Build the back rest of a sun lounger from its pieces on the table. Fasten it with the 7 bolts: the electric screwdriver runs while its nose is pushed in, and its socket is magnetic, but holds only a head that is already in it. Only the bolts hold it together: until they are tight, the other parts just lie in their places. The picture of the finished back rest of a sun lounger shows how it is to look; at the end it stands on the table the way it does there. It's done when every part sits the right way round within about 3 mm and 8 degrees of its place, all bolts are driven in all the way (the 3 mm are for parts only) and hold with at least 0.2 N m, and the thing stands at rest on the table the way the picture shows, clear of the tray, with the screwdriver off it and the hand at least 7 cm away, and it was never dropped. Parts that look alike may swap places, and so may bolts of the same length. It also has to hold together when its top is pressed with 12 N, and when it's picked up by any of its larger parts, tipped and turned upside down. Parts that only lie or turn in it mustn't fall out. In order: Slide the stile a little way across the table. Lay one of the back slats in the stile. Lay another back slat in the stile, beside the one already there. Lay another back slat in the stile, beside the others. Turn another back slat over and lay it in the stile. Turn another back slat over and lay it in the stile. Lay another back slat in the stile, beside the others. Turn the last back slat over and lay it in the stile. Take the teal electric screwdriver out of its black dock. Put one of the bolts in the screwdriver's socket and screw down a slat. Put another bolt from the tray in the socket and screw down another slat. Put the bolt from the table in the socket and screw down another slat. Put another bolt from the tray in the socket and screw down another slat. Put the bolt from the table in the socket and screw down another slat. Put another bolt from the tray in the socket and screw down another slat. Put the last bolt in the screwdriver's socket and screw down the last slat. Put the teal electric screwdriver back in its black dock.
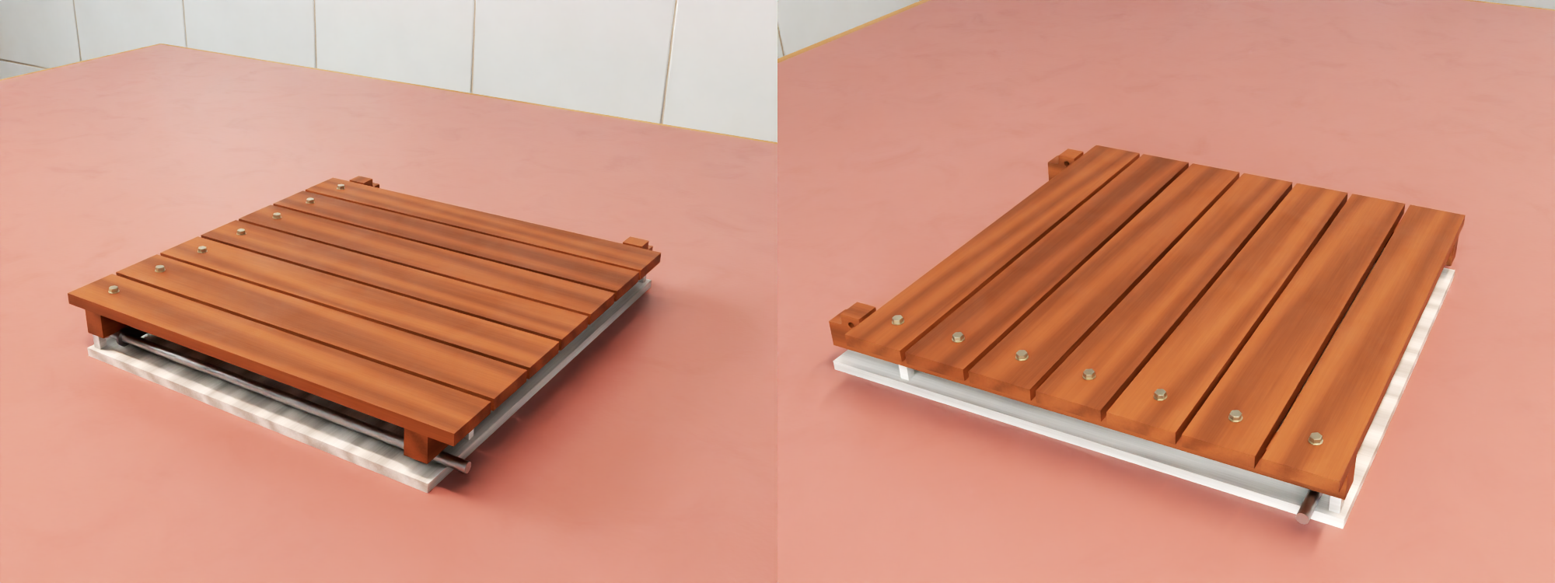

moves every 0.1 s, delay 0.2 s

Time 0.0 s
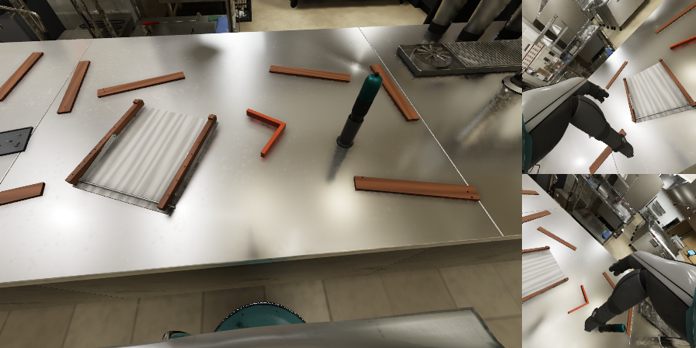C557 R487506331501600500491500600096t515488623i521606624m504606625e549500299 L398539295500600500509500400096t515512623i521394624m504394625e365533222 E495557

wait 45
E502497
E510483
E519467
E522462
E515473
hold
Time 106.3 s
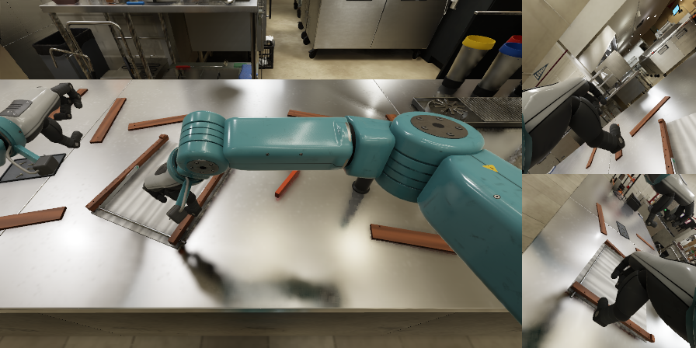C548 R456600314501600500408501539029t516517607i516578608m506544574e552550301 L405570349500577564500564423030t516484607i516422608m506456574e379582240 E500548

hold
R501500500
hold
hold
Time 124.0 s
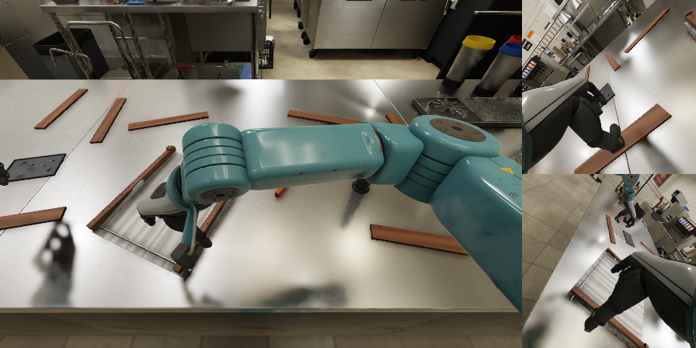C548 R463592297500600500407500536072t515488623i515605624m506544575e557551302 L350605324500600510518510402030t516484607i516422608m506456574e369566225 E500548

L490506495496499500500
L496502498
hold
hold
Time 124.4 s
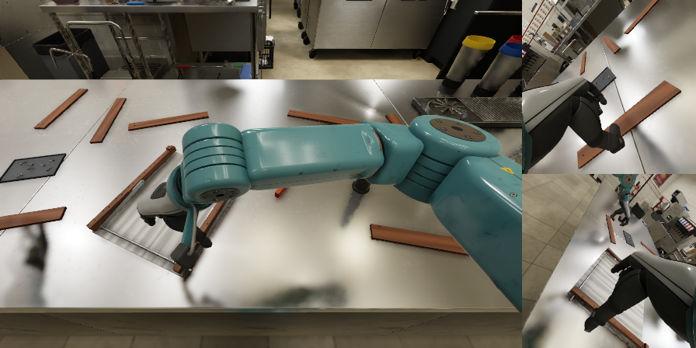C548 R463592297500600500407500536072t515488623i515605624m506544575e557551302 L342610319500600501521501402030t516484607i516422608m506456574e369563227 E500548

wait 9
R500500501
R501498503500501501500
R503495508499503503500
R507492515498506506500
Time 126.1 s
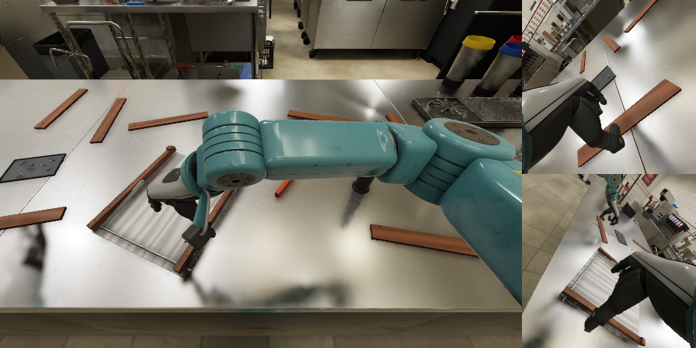C548 R466589303492600498410494543072t515488623i515605624m506544575e564554301 L342611319500600500521500402030t516484607i516422608m506456574e369563227 E500548

R549483551499520514500e548521483
R562485555500523514500e552521477 L500500500
R576486555502525513500e554519470
R588488552504526511500e555515464
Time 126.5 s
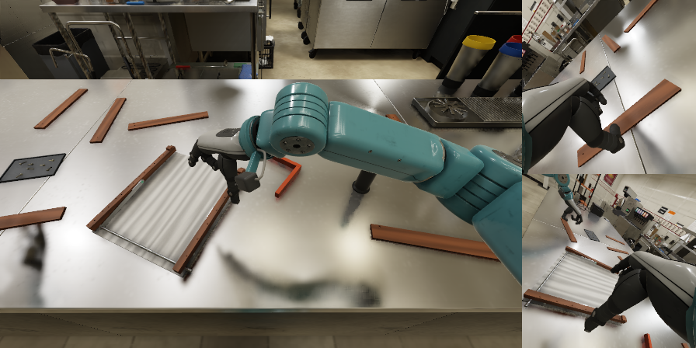C548 R477582319474597498424481562072t515488623i515605624m506544575e581562296 L342611319500600500521500402030t516484607i516422608m506456574e369563227 E500548

R597488545506527508500e553510459
R603487536508527505500
R605484527509526501500e547497454
R602480517510524498500
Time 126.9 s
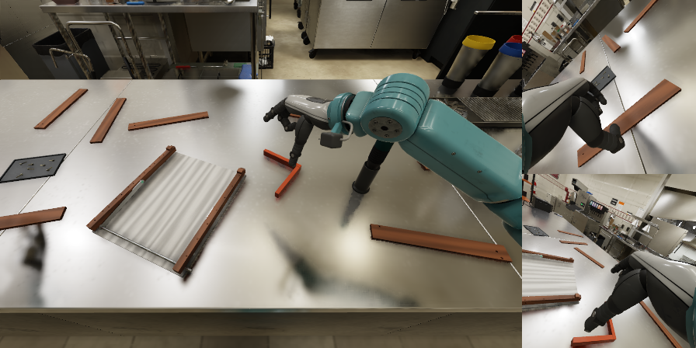C548 R516575344458589517460465585072t515488623i515605624m506544575e604569281 L342611319500600500521500402030t516484607i516422608m506456574e369563227 E500548

R595477508511521495500e536487455
R586473500511519493500
R574471495511516491500e525480462
R560469492510513490500
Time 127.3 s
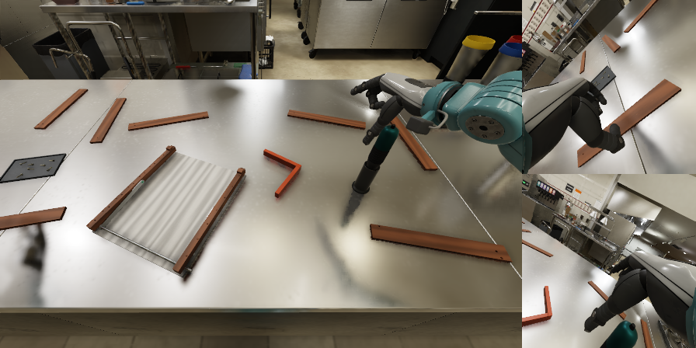C548 R560567354470585543490452587072t515488623i515605624m506544575e623565262 L342611319500600500521500402030t516484607i516422608m506456574e369563227 E500548

R547471491508510491500
R536474492507508492500e510481479
R525479493505506493500
R515486495503504495500
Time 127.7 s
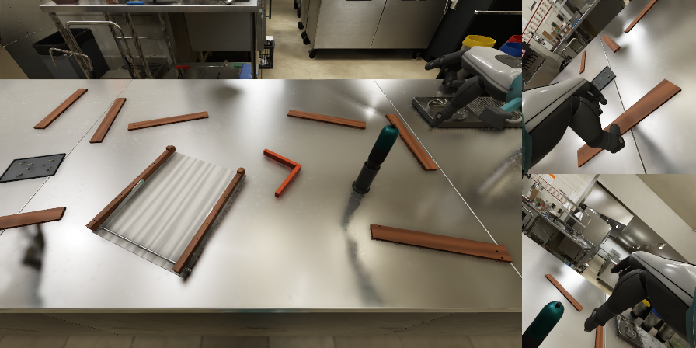C548 R587554351491580559500441580072t515488623i515605624m506544575e632555247 L342610319500600500521500402030t516484607i516422608m506456574e369563227 E500548

R508492497502502497500
hold
hold
hold
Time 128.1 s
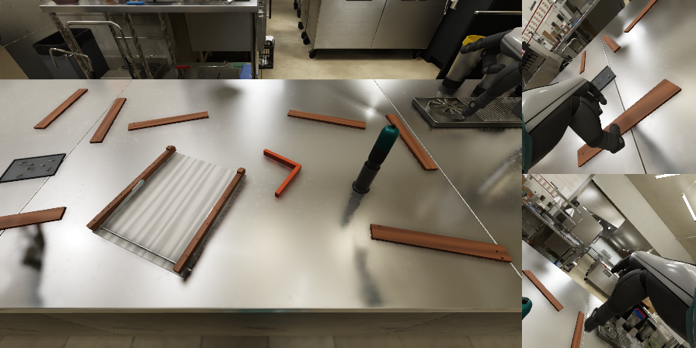C548 R595547349500577564500436577072t515488623i515605624m506544575e634550242 L342611319500600500521500402030t516484607i516422608m506456574e369563227 E500548

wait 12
L500501500
L499504500
L499510501
L500517500
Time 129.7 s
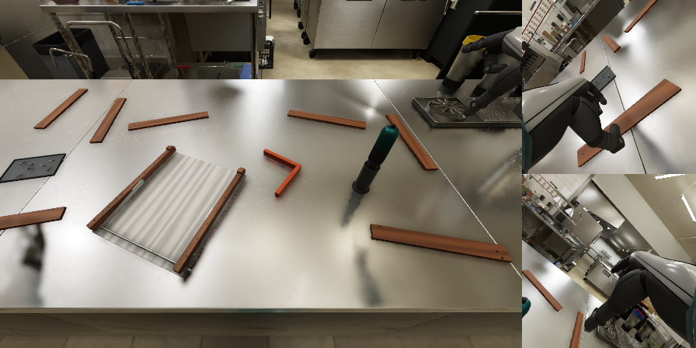C548 R596547349500577564500436577072t515488623i515605624m506544575e634550242 L342611319500600500521500402030t516484607i516422608m506456574e369563227 E500548

L500522500
L500523500
L500520501
L500516501
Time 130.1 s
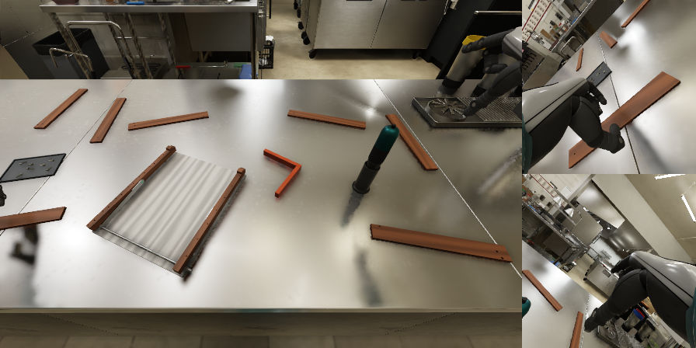C548 R596547349501577564500436577072t515488623i515605624m506544575e634550242 L342618319500600500521500402030t516484607i516422608m506456574e369566228 E500548

L500512500
L500508500
L500504500
hold
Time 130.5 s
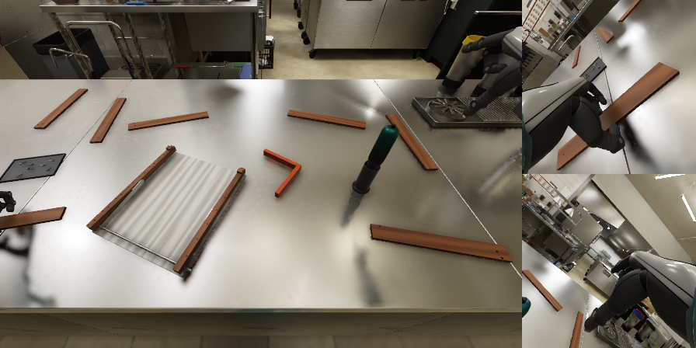C548 R596547349501577564500436577072t515488623i515605624m506544575e634550242 L342625319500600500521500402030t516484607i516422608m506456574e371569229 E500548

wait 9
L500501500
hold
L500502500
L500502500
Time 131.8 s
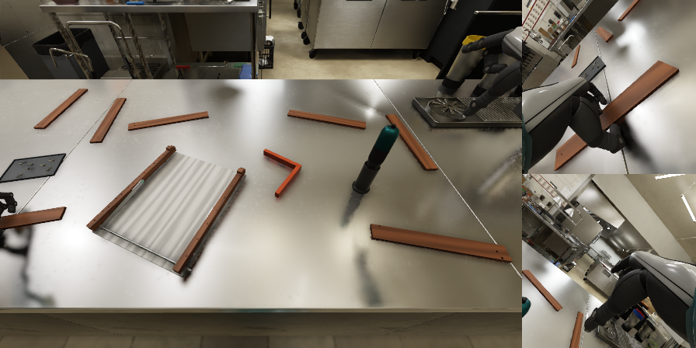C548 R596547349501577564500436577072t515488623i515605624m506544575e634550242 L342625319500600500521500402030t516484607i516422608m506456574e371570229 E500548

L500502500
L500502500
hold
L500503500
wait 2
Lt501496500i501505500
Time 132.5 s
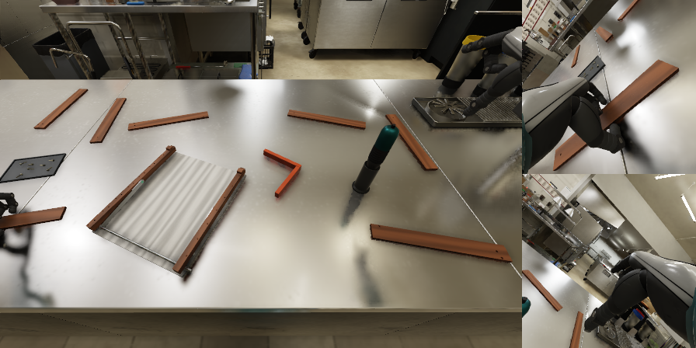C548 R596547349500577564500436577072t515488623i515605624m506544575e634550242 L341626320500600500521500402030t516484607i516422608m506456574e371570229 E500548

Lt501495500
Li501505500
Lt500496500i500505500
hold
Li500505501
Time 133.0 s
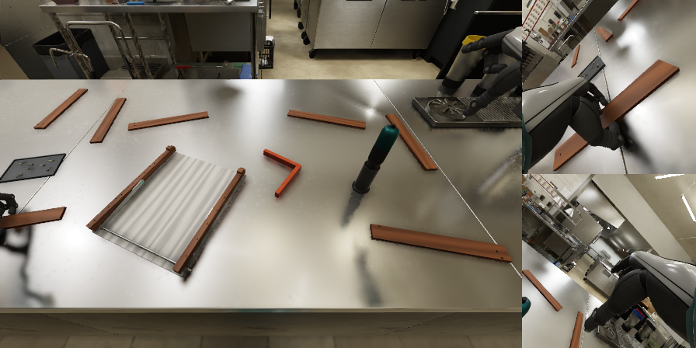C548 R596547349500577564500436577072t515488623i515605624m506544575e634550242 L341626320500600500521500402023t516480607i517427607m506456574e371570229 E500548

L500503500t500500499i500502499
Lt500496498i501505498m500500497
Lt501491498i502508497
Lm500500497
Lt501490498i501510497m500500497
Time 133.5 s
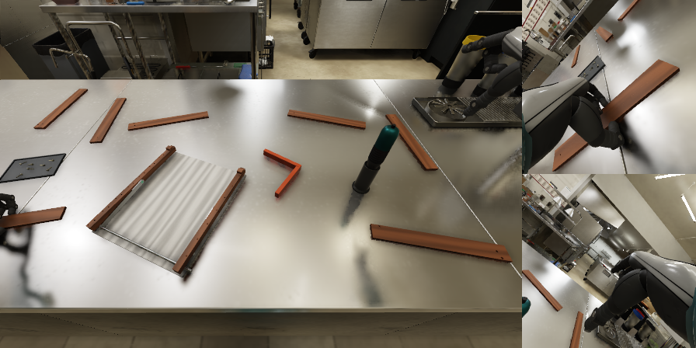C548 R596547349500577564500436577072t515488623i515605624m506544575e634550242 L341626320500600501521501402021t516479606i517430607m506456573e371570230 E500548

Lm500500497
Lm500500497
Lm500500497e505510500
Lm500500497
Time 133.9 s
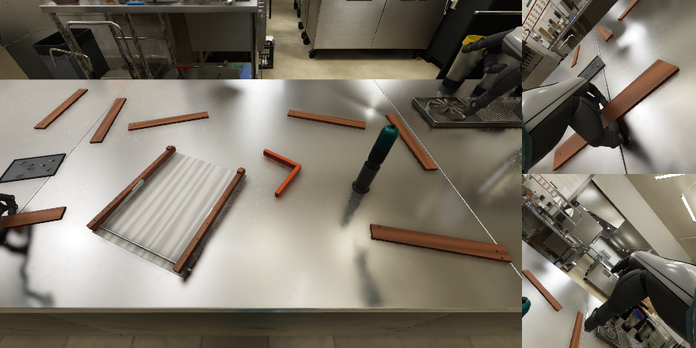C548 R596547349500577564500436577072t515488623i515605624m506544575e634550242 L341626320500600500521500402020t516478606i517430607m506456569e371570230 E500548

Lm500500497
Lm500500497
hold
Lm500499498
